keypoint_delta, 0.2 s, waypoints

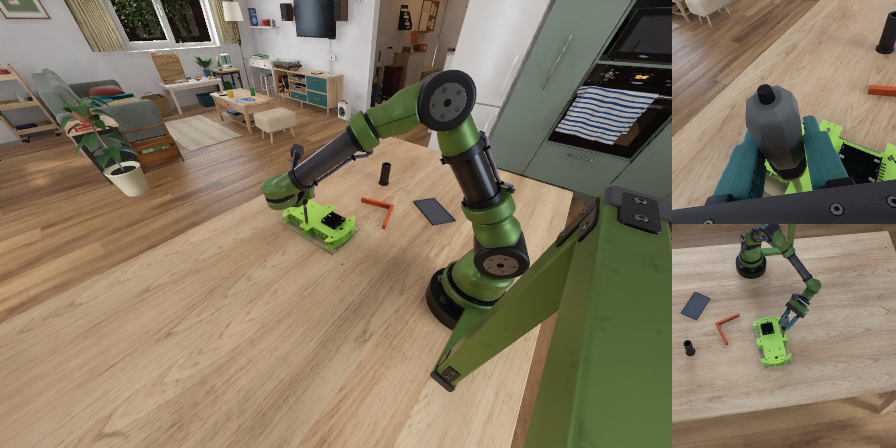R -97 359 560, 6 49 87, 100 -1 -6, 36. Camera 553, 0 67 74, 100 0 0

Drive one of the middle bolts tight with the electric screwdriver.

R501508498534499499462500504
